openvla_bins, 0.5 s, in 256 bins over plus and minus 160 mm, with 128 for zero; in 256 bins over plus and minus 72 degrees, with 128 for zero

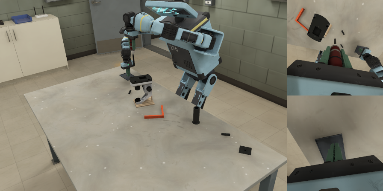R -134 -183 2328, 6 87 48, -82 32 -48, 2. L -80 -342 1869, 7 87 48, -55 -37 75, 31. Base. Camera 983, -6 -88 -48

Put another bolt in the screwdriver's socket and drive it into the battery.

131 127 77 131 178 155 0 128 128 128 128 128 128 49 128 128 128
